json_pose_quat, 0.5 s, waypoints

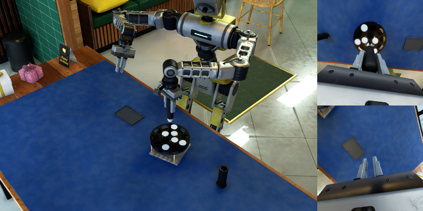R 427 -289 286, 42 -1 -91, 78 -50 37, 16. L 520 80 272, 1 1 -100, -34 -94 -1, 35. Base. Camera 1542 732 1280, -63 -44 -64, -57 82 -1
{"right": {"position": [0.427, -0.289, 0.286], "rotation": [0.111, 0.845, 0.488, 0.187], "gripper": 0.016}, "left": {"position": [0.520, 0.080, 0.272], "rotation": [0.003, -0.985, 0.172, -0.003], "gripper": 0.035}, "base": [0.000, 0.000, 0.000]}

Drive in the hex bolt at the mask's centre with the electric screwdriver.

{"left": {"position": [0.521, 0.080, 0.266], "rotation": [0.003, -0.985, 0.172, -0.002], "gripper": 0.025}}
